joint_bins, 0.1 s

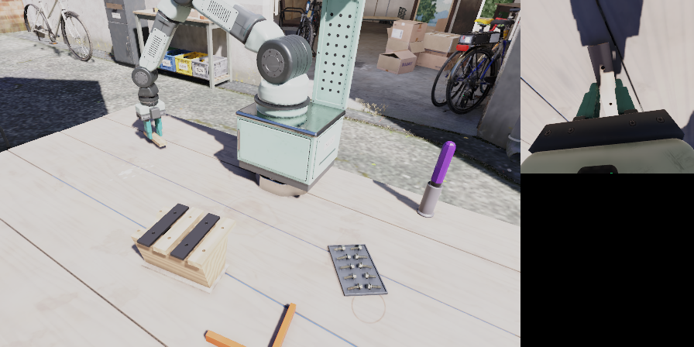R joints 93 60 16 94 -28 29 -134, 67 -540 41, 0 0 -100, -96 28 0, 30. Camera 817 419 596, -72 -45 -53, -55 84 2

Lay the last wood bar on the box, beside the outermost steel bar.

120 122 126 136 131 126 140 53
